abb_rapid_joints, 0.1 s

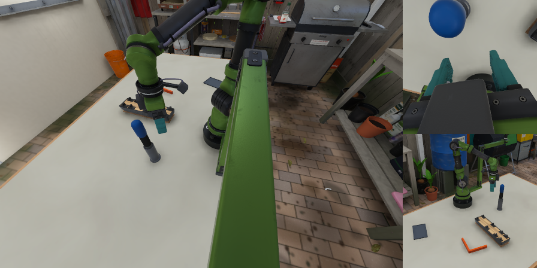R joints -49 -14 -13 130 -24 73 -15, 210 145 197, 5 3 -100, 55 -83 0, 64. Camera -3 427 540, 14 -60 -78, -97 -23 0
MoveAbsJ [-49.3,-14.5,-12.6,129.6,-23.8,72.5,-14.9], vmax, fine, tool0;
g_MoveTo 64.0;

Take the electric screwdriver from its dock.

MoveAbsJ [-50.0,-8.9,-12.9,126.8,-21.4,69.2,-16.6], vmax, fine, tool0;
